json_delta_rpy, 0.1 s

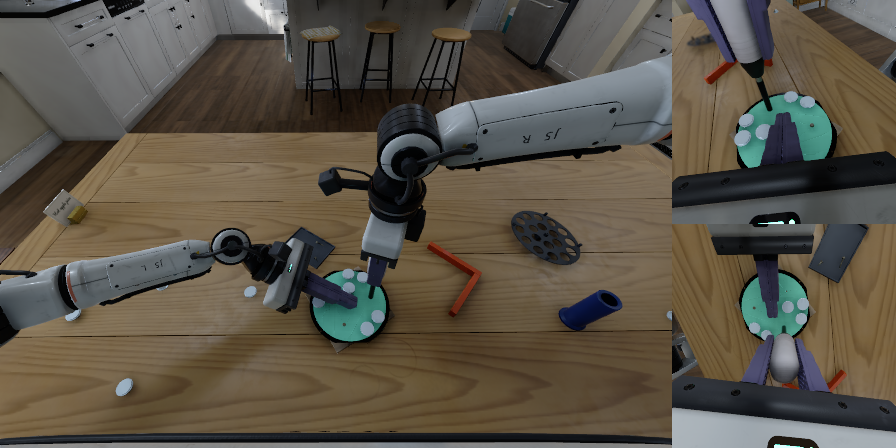R 382 -75 135, 0 0 -100, 95 -33 0, 33. L 365 -28 33, -14 -82 -56, -98 18 -1, 0. Base. Head 0 50. Camera 146 0 544, 64 0 -77, 0 -100 0

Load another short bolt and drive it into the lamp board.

{"right": {"grip": 0.00}, "left": {"grip": 0.04}}
